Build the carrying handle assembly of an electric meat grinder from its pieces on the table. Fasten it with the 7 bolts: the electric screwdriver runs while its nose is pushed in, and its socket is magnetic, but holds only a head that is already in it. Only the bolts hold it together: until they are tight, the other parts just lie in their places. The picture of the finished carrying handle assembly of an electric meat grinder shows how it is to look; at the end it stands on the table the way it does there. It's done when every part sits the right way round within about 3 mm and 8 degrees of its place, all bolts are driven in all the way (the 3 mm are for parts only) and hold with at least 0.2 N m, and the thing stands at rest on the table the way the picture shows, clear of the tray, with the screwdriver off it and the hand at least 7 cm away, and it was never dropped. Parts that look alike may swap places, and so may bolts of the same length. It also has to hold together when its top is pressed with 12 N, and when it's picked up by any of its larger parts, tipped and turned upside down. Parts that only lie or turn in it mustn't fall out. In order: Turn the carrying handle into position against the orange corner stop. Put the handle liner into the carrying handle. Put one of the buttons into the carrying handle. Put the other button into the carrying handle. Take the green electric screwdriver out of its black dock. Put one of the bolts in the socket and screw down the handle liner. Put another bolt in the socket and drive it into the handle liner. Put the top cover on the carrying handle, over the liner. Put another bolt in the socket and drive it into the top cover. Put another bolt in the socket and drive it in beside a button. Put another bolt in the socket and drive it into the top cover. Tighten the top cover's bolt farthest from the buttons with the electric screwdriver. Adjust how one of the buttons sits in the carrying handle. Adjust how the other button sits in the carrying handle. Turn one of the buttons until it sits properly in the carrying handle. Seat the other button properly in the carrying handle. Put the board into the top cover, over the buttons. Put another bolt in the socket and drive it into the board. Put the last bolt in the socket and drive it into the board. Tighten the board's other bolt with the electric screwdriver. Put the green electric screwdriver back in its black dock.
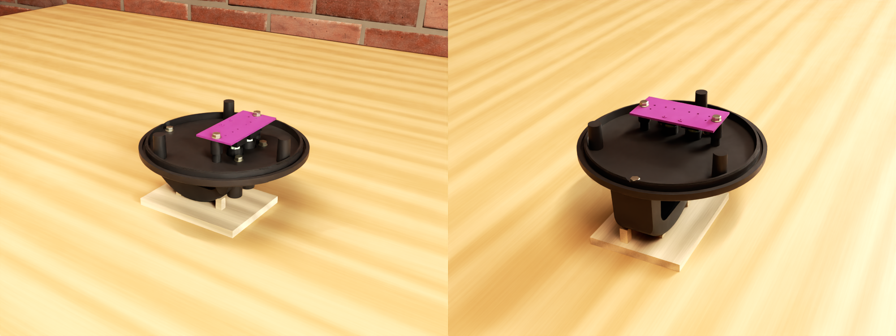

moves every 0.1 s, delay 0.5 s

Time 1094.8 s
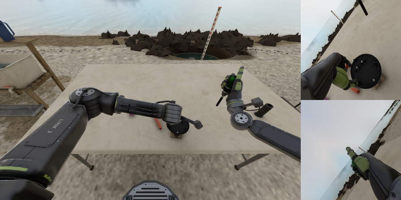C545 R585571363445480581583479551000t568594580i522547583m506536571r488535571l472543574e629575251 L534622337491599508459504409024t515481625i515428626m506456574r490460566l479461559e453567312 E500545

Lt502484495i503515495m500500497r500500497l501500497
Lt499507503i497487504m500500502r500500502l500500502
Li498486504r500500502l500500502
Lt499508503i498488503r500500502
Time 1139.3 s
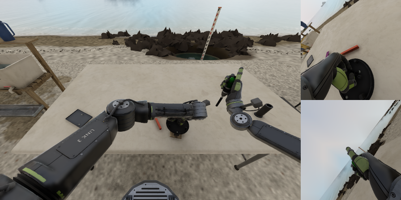C545 R585571363445480581583479551000t568594580i522547583m506536571r488535571l472543574e629575251 L537633339503600494557493418002t518466606i518440608m507457574r490460566l478462560e475572305 E500545

Lt500501499i500500499m500500497r500500497l501499498
Lt500498499i500503499
Lm500500497r500500497l500500498
Li500502500m500500498l500500498
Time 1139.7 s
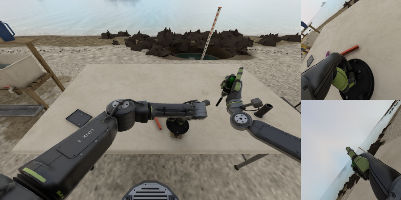C545 R585571363445480581583479551000t568594580i522547583m506536571r488535571l472543574e629575251 L537633339503600494557493418000t518465607i518444608m507457574r490460566l478462560e475572305 E500545

Lm500500498
hold
hold
hold
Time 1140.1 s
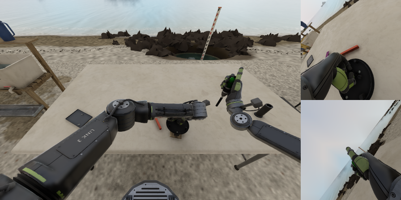C545 R585571363445480581583479551000t568594580i522547583m506536571r488535571l472543574e629575251 L537633339503600494557493418000t518466606i519444607m507457571r490460563l479461557e475572305 E500545

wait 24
Lt500499500
hold
hold
hold
Lt500499499
hold
hold
hold
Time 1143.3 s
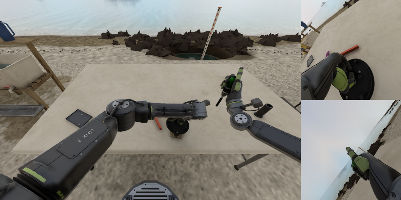C545 R585571363445480581583479551000t568594580i522547583m506536571r488535571l472543574e629575251 L537633339504600494557493418000t518465606i519444608m507457569r490460562l479461556e475572305 E500545

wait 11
Li500502499
hold
hold
hold
hold
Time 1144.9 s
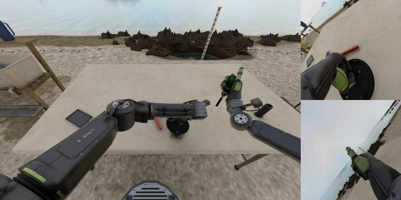C545 R585571363445480581583479551000t568594580i522547583m506536571r488535571l472543574e629575251 L537633339504600494557493418000t518465606i519444608m507457569r490460562l479461556e475572305 E500545

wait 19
L499499499500503500500
L499499499500505500500
L499499499500506500500
L499499500500506500500t500498500e496504500
L499499500500506500500
L498500500500506500500e495506500
L499499500501506500500
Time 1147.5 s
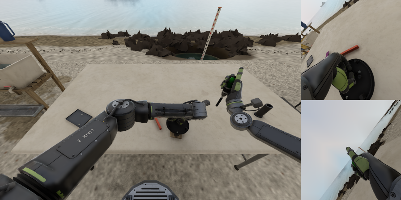C545 R585571363445480581583479551000t568594580i522547583m506536571r488535571l472543574e629575251 L537633339503600494554493416000t518465606i519444608m507457569r490460562l479461556e474572306 E500545

L499499499500506500500
L499499500500506500500
L499499500500506499500
L499499500500506499500
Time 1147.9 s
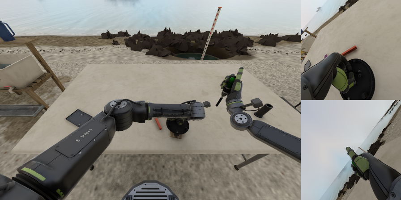C545 R585571363445480581583478551000t568594580i522547583m506536571r488535571l472543574e629575251 L537633339503600493547493412000t518465606i519444608m507457569r490460562l479461556e471574306 E500545

L499499500500507500500
L499499500500507500500t500498499
L499499500500506500500e497505500
L499499500500506500500
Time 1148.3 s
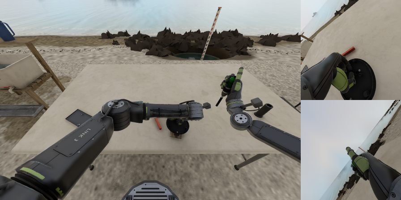C545 R585571363445480581583479551000t568594580i522547583m506536571r488535571l472543574e629575251 L537632339502600493538493408000t518465606i519444608m507457569r490460562l479461556e469574307 E500545

L499499499501506500500e496506499
L499499500501506500500
L499500499500506500500
L499500500500506500500
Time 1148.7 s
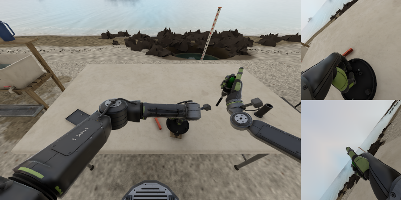C545 R585571363445480581583479551000t568594580i522547583m506536571r488535571l472543574e629575251 L537632340502600493529493405000t517465606i519444608m507457569r490460562l479461556e467574308 E500545

L499500500500506500500
L499500500500506500500i500501500
L499500500500506499500
L499500500500506499500
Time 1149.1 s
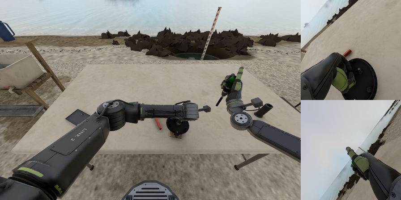C545 R585571363445480581583478551000t568594580i522547583m506536571r488535571l472543574e629575251 L537632340501600493520493402000t517465606i519445607m507457569r490460562l479461556e465575308 E500545

L499500500500506500500
L499500500
hold
hold
